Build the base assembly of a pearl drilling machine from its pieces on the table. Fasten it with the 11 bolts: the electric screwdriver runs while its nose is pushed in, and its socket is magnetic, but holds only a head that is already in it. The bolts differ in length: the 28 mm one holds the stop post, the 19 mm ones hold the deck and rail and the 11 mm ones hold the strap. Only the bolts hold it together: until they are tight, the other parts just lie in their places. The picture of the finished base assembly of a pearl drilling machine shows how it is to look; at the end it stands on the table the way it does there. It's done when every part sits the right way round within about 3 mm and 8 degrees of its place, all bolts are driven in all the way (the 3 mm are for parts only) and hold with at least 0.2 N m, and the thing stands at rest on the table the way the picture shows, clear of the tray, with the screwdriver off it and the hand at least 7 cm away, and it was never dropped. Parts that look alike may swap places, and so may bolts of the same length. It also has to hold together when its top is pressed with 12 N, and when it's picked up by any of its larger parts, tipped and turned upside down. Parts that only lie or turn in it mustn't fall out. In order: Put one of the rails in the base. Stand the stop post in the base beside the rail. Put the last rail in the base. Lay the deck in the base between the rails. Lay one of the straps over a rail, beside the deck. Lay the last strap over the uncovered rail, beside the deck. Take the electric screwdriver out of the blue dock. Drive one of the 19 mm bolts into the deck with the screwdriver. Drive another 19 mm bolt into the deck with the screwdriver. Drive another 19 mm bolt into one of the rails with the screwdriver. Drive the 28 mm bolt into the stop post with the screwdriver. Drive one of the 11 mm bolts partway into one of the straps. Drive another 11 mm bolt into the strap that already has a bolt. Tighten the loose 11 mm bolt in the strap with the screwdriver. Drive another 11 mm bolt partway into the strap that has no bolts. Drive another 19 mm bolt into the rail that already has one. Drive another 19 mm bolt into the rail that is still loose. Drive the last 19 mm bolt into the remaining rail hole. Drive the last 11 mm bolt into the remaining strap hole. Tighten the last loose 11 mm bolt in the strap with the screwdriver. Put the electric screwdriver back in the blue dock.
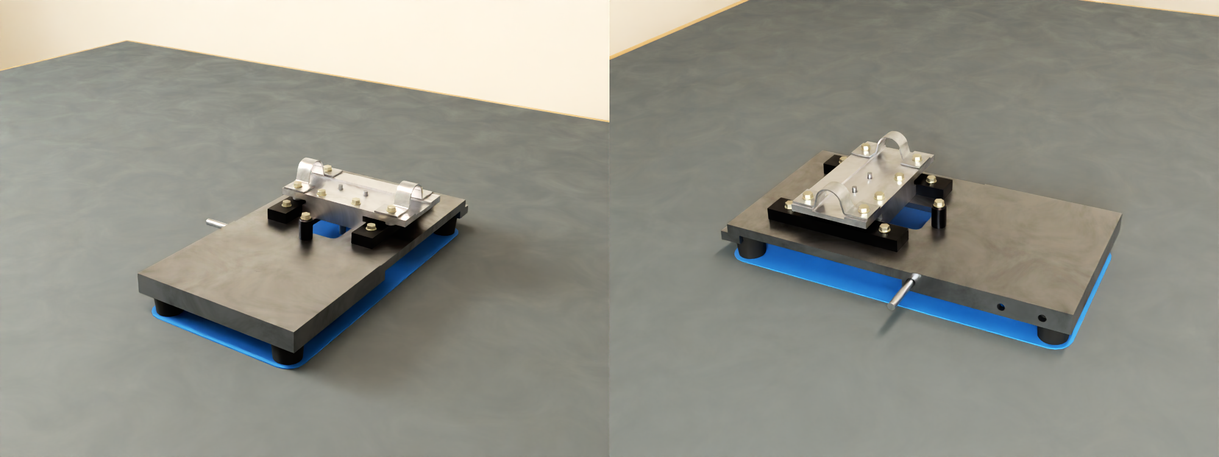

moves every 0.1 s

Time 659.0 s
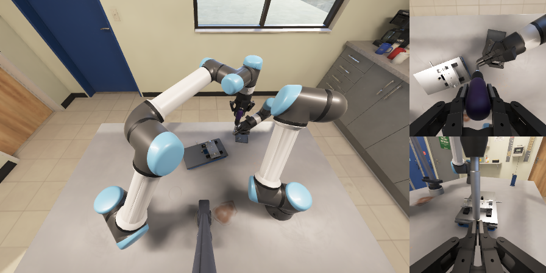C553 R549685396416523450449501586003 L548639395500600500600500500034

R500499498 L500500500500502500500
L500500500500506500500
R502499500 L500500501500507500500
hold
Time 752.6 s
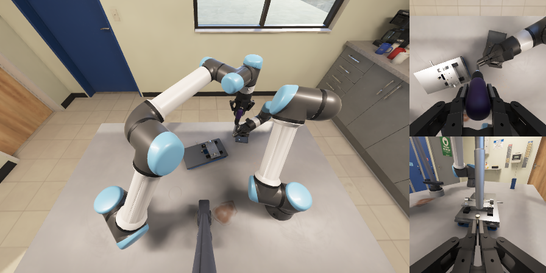C553 R549690395415516450449501586003 L547638395500600501600500502034

hold
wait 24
R500499501 L500500500500499500500
R500497502 L500500500500495500500
R500495502 L500501500500491500500
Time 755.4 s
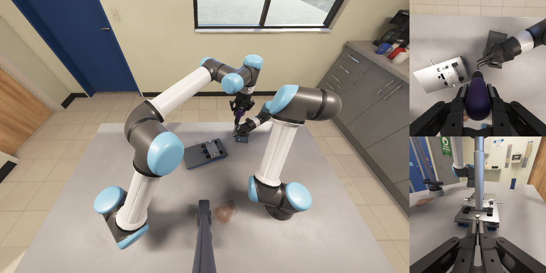C553 R549689396415516450449501586003 L547638395500600501600500505034

R500494501 L500501499500490500500
R500495500 L500501499500492500500
R500497500 L500500500
R500498500 L500501500
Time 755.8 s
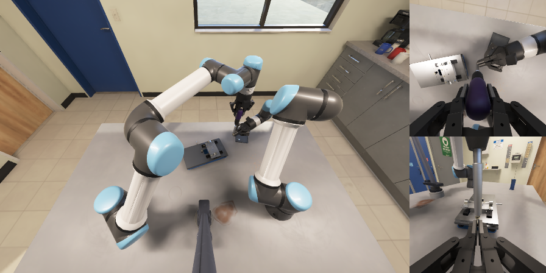C553 R549687396415516450449501586003 L547639395500600501599500516034

hold
R500498500
hold
R500498501
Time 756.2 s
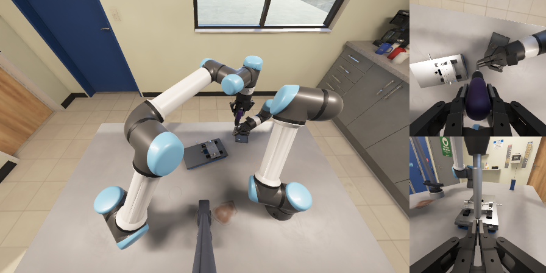C553 R549686396415516450449501586003 L547639395500600501599500516034

hold
L500499500500498500500
R499500500 L500498500499495500500
hold
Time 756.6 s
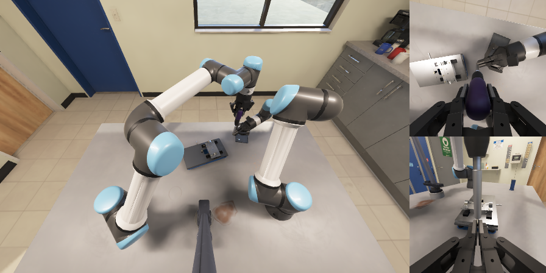C553 R549686396415516450449501586003 L547639395500600501598500519034

R500501499 L500499500500502500500
L501499499500506500500
R501500499 L500498500500506500500
R502499500 L500498500500504499500
